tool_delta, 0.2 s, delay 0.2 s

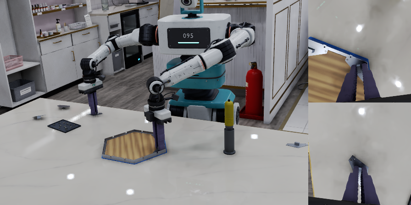R -368 703 1895, 1 100 0, -62 1 -78, 7. L -27 694 1415, 0 100 0, 54 0 -84, 14. Base. Camera 721, -2 34 94, 100 7 0

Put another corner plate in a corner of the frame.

R520514460500500507493 L509533466500500500512 B500500500
